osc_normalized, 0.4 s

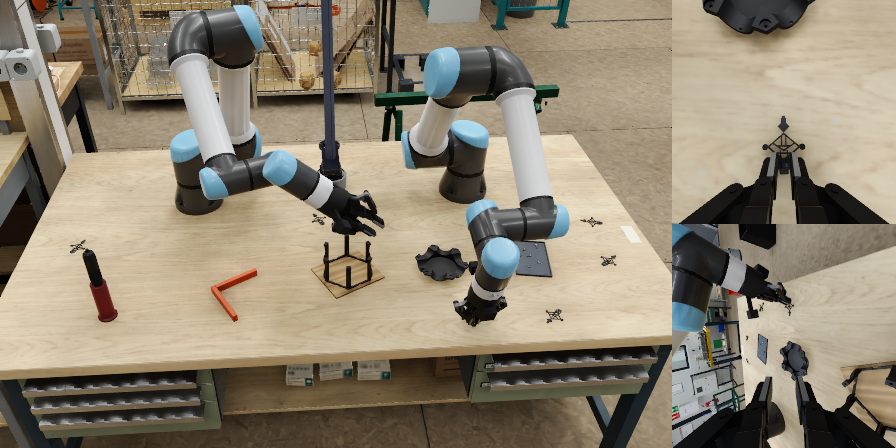R 520 73 233, -1 77 -64, -1 -64 -77, 25. L 642 320 29, -29 -1 -96, -5 100 0, 13. Camera 1720 -78 1168, -79 4 -61, 6 100 -1

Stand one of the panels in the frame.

[0.001, -0.002, 0.000, 0.000, 0.000, 0.000, 0.41, -0.124, -0.118, 0.225, -0.155, -0.012, 0.400, 0.76]
